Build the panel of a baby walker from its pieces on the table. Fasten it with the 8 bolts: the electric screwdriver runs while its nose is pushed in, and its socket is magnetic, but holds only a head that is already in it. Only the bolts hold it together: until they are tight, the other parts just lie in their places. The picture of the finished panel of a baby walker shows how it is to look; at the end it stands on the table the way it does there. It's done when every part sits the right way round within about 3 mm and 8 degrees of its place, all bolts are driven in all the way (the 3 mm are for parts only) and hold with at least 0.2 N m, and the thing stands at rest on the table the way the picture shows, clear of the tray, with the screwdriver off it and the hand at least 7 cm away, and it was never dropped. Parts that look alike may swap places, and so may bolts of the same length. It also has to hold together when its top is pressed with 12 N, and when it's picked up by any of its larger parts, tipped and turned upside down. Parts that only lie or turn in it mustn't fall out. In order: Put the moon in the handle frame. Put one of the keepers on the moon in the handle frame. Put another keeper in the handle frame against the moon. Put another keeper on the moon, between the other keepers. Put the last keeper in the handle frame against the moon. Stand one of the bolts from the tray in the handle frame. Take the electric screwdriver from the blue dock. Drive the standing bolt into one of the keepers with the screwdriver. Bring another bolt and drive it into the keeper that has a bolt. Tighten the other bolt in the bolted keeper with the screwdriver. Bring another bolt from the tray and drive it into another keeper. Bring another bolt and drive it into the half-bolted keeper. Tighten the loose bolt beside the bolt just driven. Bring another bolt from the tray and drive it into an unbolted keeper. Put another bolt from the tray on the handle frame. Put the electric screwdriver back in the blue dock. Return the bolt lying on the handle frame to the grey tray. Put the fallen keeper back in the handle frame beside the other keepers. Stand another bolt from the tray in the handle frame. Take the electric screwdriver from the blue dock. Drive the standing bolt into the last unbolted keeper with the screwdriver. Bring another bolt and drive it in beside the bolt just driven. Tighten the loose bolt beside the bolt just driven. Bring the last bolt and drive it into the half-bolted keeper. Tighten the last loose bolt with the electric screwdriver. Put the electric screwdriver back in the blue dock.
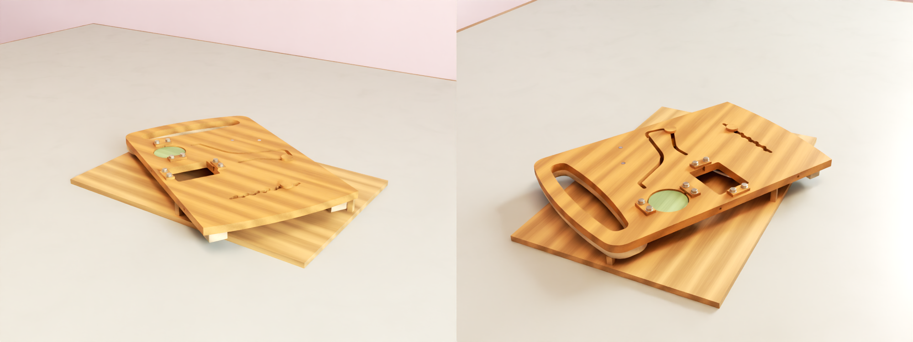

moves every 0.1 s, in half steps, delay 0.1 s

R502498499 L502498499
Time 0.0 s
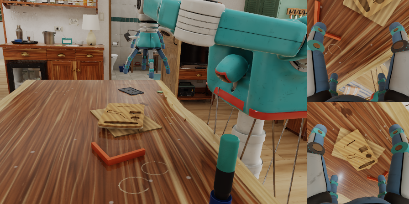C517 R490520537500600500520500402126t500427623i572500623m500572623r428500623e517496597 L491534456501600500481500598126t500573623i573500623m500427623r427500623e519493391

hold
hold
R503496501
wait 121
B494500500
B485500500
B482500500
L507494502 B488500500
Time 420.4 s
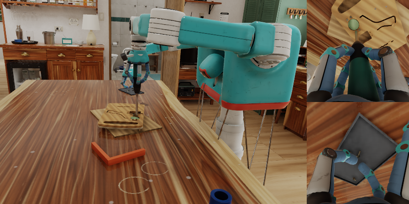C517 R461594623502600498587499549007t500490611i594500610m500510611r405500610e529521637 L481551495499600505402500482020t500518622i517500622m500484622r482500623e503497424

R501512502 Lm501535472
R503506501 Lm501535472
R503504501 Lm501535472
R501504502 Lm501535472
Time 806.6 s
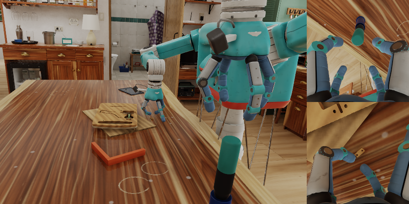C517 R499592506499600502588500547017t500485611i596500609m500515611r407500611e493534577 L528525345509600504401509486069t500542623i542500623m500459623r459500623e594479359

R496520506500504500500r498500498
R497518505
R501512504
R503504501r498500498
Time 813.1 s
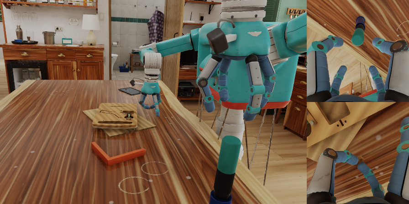C517 R494584507499600502593500538005t500491611i587500616m500509611r413500616e492531578 L529525345509600504401509486069t500542623i542500623m500459623r459500623e594479359

R437496500500544500500
R446524501500532500500
R465528501500520500500
R482520502
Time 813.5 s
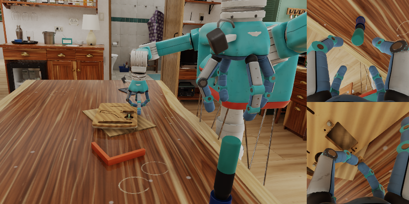C517 R481585507500600502600500510005t500491611i587500616m500509611r413500616e492530578 L528525345509600504401509486069t500542623i542500623m500459623r459500623e594479359

R494508500501502502500
hold
hold
hold
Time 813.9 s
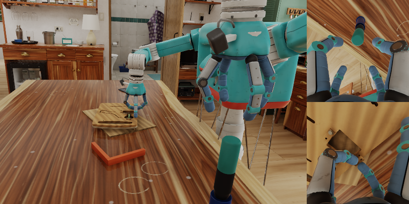C517 R479587507499600502600500508005t500491611i587500616m500509611r413500616e492531577 L528525345509600504401509486069t500542623i542500623m500459623r459500623e594479359

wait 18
R500498500t500502499
R499500498498502501500
R499504496497502499500i501500500m500498499r499500499
R499506496497502499500i501500499
R499504496r498500499
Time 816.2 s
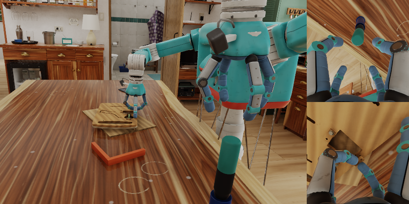C517 R479588507500600501600500507005t500491611i587500615m500509611r413500616e492531577 L528525345509600504401509486069t500542623i542500623m500459623r459500623e594479359

R499502498498500501500i503500497
R501500497t500501499r499500499
hold
hold
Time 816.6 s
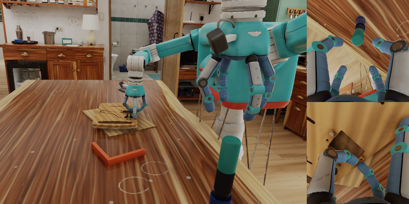C517 R479589506500600500600500506005t500491611i587500616m500509611r412500615e493532577 L528525345509600504401509486069t500542623i542500623m500459623r459500623e594479359

Ri505500496r499500499
hold
hold
R501498502
hold
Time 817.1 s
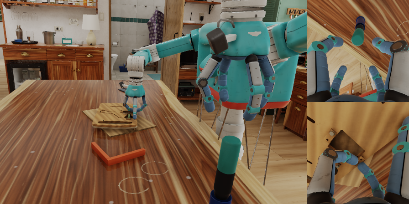C517 R479589506500600500600500506005t500491611i589500615m500509611r411500614e493532577 L528525345509600504401509486069t500542623i542500623m500459623r459500623e594479359

R501500502
R501500504
hold
R501498504
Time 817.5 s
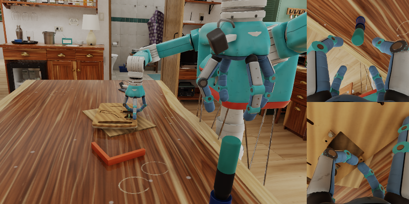C517 R479590506500600500600500506004t500491611i589500614m500509611r411500614e493533577 L528525345509600504401509486069t500542623i542500623m500459623r459500623e594479359

R501498504
R501496504
R501496504t500501500m500499499
R502498499
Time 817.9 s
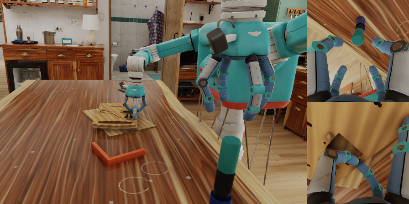C517 R478590507500600500600500506002t500492610i589500614m500507610r411500614e493533578 L528525345509600504401509486069t500542623i542500623m500459623r459500623e594479359

hold
hold
R500498500
hold
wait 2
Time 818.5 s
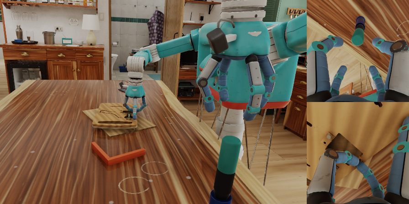C517 R478590507500600500600500506001t500493610i590500614m500507610r411500614e493533578 L528525345509600504401509486069t500542623i542500623m500459623r459500623e594479359

hold
hold
hold
hold
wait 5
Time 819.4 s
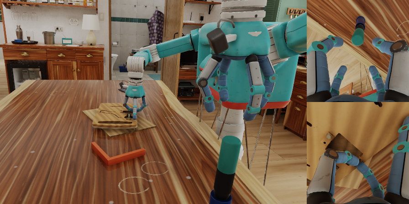C517 R478590507500600500600500506001t500493610i590500614m500507610r411500614e493533578 L528525345509600504401509486069t500542623i542500623m500459623r459500623e594479359

hold
hold
hold
hold
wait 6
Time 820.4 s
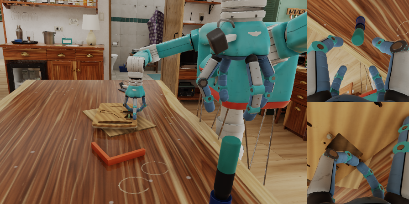C517 R478590507500600500600500506001t500493610i590500614m500507610r411500613e493533578 L528525345509600504401509486069t500542623i542500623m500459623r459500623e594479359

hold
hold
hold
hold
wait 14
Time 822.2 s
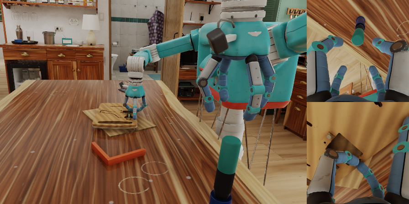C517 R478590507500600500600500506001t500493610i590500614m500507610r411500613e493533578 L528525345509600504401509486069t500542623i542500623m500459623r459500623e594479359

hold
hold
hold
hold
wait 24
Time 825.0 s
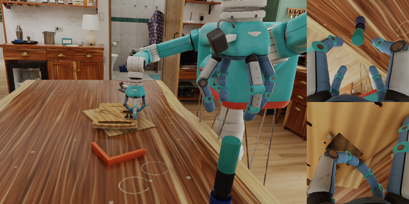C517 R478590507500600500600500506001t500493610i590500614m500507610r411500614e493533578 L528525345509600504401509486069t500542623i542500623m500459623r459500623e594479359

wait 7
R503496501
R503494501
R501492502
R500490500
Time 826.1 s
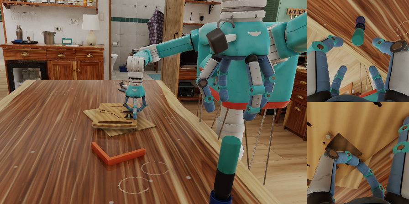C517 R479590507500600500600500506001t500493610i590500614m500507610r411500614e493533578 L528525345509600504401509486069t500542623i542500623m500459623r459500623e594479359

R500490500
R502488499
R500486500
R500486500i504500497r499500500
